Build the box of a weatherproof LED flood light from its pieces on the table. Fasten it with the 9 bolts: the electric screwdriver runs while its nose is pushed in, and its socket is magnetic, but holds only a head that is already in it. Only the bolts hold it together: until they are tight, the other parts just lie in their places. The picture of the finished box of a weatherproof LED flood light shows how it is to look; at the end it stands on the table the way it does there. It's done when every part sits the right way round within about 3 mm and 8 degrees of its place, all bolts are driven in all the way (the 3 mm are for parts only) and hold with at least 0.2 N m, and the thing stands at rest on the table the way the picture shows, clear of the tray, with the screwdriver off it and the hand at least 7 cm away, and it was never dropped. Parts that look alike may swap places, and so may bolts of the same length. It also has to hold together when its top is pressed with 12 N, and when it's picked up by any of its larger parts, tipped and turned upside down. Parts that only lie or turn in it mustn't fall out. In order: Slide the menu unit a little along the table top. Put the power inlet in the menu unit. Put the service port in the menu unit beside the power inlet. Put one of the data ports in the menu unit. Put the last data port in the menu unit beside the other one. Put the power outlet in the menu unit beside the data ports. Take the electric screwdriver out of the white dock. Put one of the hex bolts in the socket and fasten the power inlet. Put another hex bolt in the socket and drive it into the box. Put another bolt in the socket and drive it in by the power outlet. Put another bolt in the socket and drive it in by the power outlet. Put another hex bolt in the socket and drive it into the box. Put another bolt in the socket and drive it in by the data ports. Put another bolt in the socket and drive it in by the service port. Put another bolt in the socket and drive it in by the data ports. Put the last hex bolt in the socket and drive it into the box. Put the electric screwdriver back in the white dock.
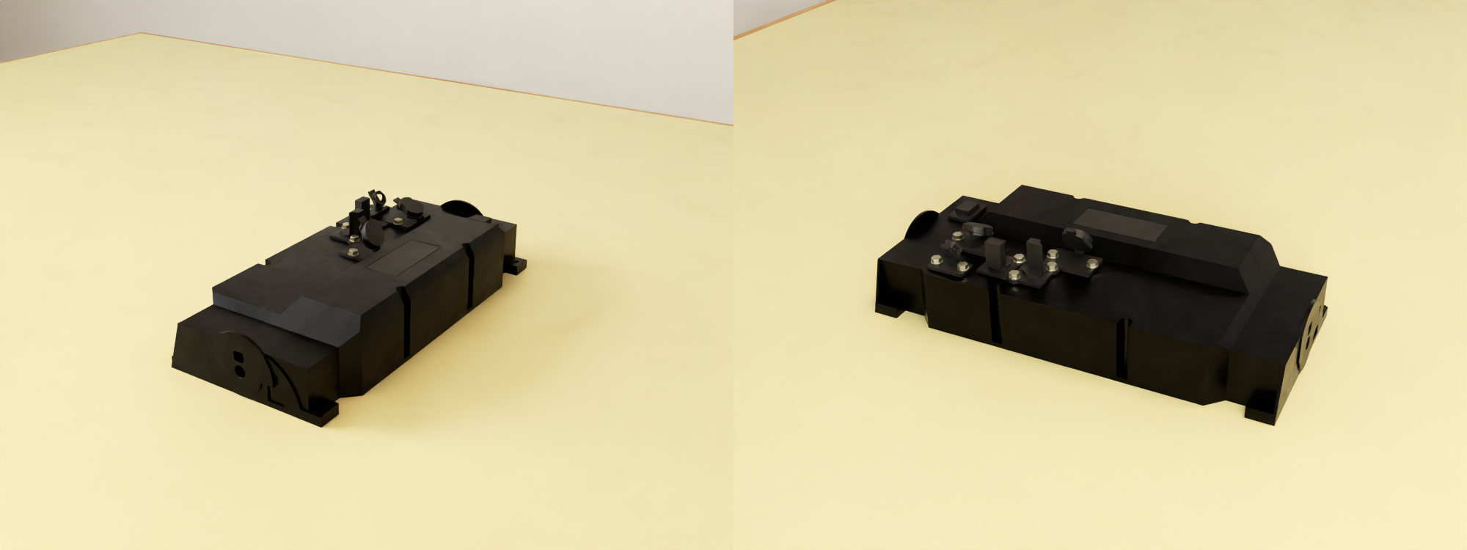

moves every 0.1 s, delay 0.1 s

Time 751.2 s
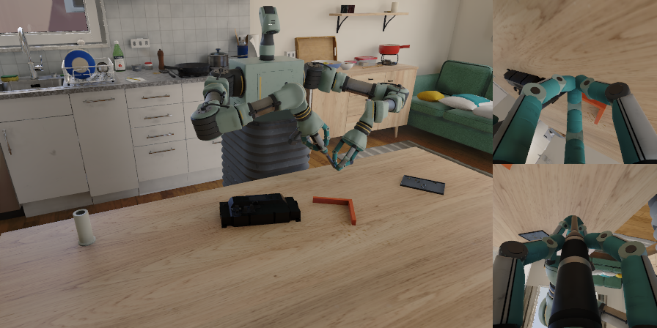C525 R566618543552582523485482597023t500479646i519509646m485508644e468587518 L584641551447581476574558533000t500507647i505497646m496497646e656593622

Rt502523488
Rt502523488
Rt502523488
Rt502523488
Rt502523488
Rt502523488
Rt502523488
Rt502523488
Rt502523488
R499498502t502523488
R499497501t502523488
R498496501t502522488
R496494499t502522488
R494492498t502523488
R493489496t502523488
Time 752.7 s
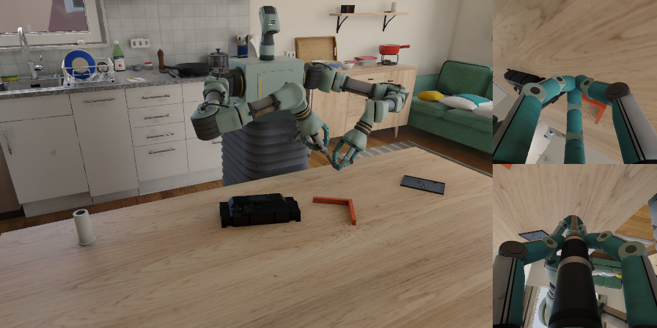C525 R566618543552582523485482597023t500479646i519509646m485508644e468587518 L584641551447581476574558533000t500507647i505497646m496497646e656593622

R493487494t502523488
R493485491t502522488
R494485489t502522488
R495487490t502523488
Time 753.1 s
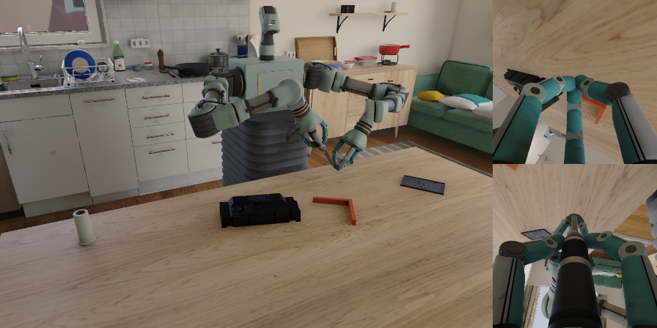C525 R563614541552582523485482597023t500479646i519509646m485508644e466585518 L584641551447581476574558533000t500507647i505497645m496497645e656593622

R497490493t502523488
R498494496t502523488
Rt502522488
Rt502522488
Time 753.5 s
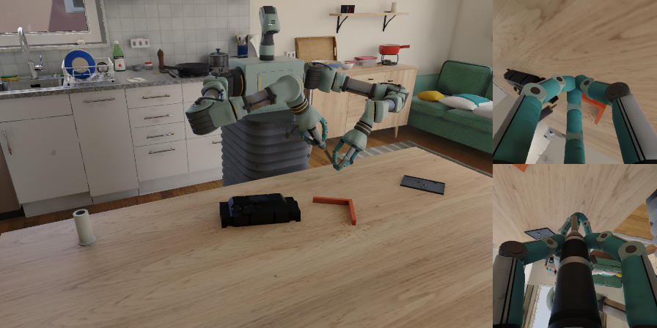C525 R562611538552582523485482597023t500479646i519509646m485508644e465583518 L584641551447581476574558533000t500507647i505497645m496497645e656593622

Rt502522488
Rt502523488
Rt502523488
Rt502523488
Rt502522488
Rt502522488
Rt502523488
Rt502523488
Rt502523488
Rt502522488
Rt502522488
Rt502523488
Rt502523488
Rt502523488
Rt502522488
Rt502522488
Rt502523488
Rt502523488
Rt502523488
Rt502522488
Rt502522488
